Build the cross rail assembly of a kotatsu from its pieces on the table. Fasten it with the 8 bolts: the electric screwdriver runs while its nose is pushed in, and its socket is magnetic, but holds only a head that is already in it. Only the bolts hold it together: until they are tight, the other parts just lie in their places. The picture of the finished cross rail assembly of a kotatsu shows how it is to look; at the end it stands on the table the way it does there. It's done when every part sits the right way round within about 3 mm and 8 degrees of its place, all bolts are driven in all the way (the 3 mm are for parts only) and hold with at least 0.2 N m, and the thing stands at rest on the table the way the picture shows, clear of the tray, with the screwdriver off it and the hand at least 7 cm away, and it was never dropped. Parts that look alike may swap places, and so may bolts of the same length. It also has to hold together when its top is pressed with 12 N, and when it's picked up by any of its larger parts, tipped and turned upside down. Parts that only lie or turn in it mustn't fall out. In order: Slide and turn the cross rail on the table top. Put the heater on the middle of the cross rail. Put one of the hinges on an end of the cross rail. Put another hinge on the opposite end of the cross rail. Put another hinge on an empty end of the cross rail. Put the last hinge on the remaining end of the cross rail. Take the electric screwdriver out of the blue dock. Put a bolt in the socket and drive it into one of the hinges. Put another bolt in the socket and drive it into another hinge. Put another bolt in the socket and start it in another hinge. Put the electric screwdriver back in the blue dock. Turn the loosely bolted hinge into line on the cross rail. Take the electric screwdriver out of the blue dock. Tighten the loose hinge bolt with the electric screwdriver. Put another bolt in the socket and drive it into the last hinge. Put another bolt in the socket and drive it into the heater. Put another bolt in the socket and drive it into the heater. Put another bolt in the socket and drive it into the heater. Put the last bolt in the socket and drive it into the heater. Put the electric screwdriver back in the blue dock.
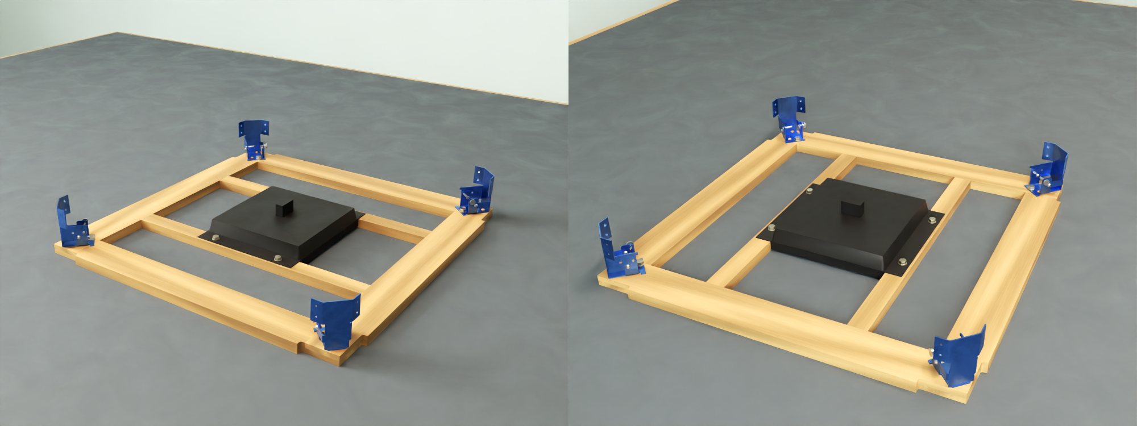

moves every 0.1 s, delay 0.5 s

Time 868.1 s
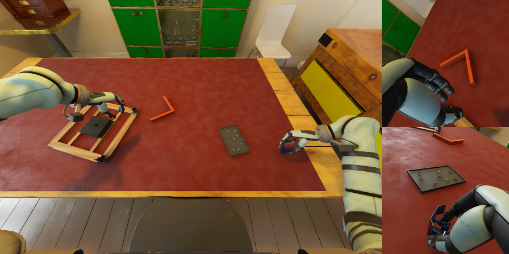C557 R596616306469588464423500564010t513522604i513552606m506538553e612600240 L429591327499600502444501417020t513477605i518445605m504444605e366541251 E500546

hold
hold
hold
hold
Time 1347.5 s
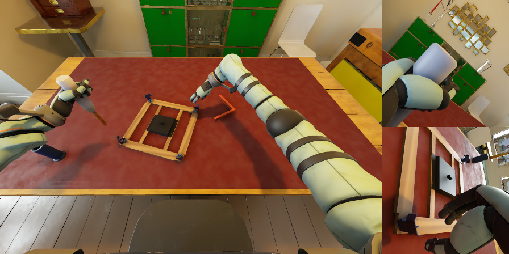C557 R507608365479592533417501445036t513515604i518564605m503563605e564574301 L425562326593498536536504407000t530445585i517470559m505471559e364565220 E500546

hold
hold
hold
hold
hold
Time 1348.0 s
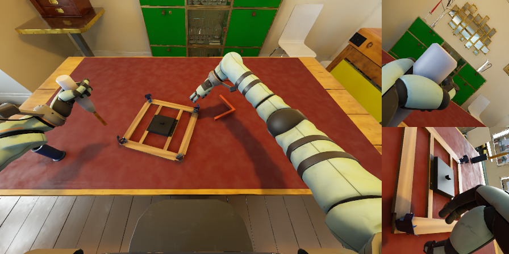C557 R507608365479592533417500445038t513514605i518564606m503565606e564574301 L425562326593498536536504407000t530445585i517470559m505471558e364565220 E500546

hold
hold
Lm500490487
Lt498494497
hold
hold
hold
Lm500490488
hold
hold
hold
hold
hold
Lt499494496
hold
hold
hold
Lt498494496
hold
hold
hold
hold
hold
hold
hold
Li501492487
hold
hold
Lm500490489
hold
hold
hold
hold
hold
hold
hold
hold
Lm501490488
hold
hold
hold
hold
Lt498495497m500490488
hold
Li502493486
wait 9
Lm499490488
hold
hold
Lm500490488
hold
Lt499495497
hold
hold
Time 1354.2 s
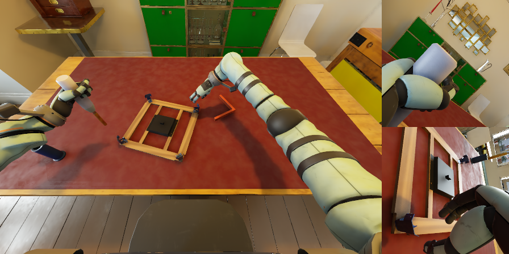C557 R507608365479592533417500445038t513514605i518564606m503565606e564574301 L425562326593498536536504407000t530445586i517470559m504471559e364565220 E500546

hold
Lm501490488
hold
hold
hold
hold
hold
Lm500490488
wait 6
Rt500502500i500498500m500498500
R502495498t500506500i500494500m500494500
R502490498
R502485497499504500500t500506500i500494500m500494500
R503482496497510500500t500502500i500498500m500499500
R504486493495516500500t500506498i500496499m500497499
R505492491494521501500t501511497i500493498m500496498 Lm499490488
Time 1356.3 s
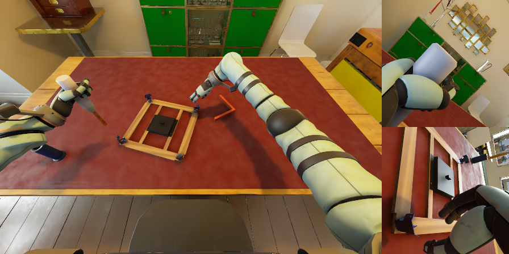C557 R507607365479592533417501445032t513517605i518561606m503561606e565573301 L425562326593498536536504407000t530445586i517470559m505471559e364565220 E500546

R505502492495520501500t501514496i500491497m500494498 Li501492487
R504514493496515501500
R503522497497509501500t500506499i500496499 Lm500490488
R501526500t499490503i500506503m500503502
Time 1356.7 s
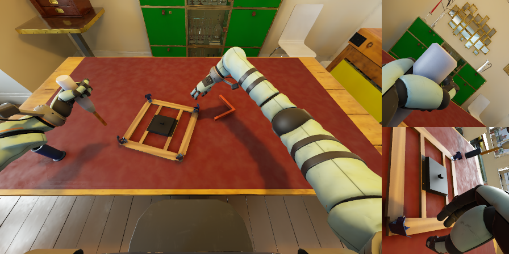C557 R508601363484594531409499458024t513521605i518557605m503558605e570573300 L425562326593498536536504407000t530445586i517470559m505471559e364565220 E500546

R499522501i500507503m500503502
R499514502
R500506500
R501501499
